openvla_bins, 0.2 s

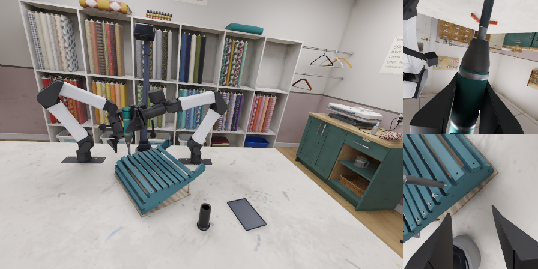R -408 71 925, 38 92 -8, -93 37 -7, 62. L -346 -21 834, -82 37 -44, 56 36 -75, 37. Camera 556, 11 -92 -37

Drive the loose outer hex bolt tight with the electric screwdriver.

128 128 128 128 128 128 209 128 128 128 128 128 128 93
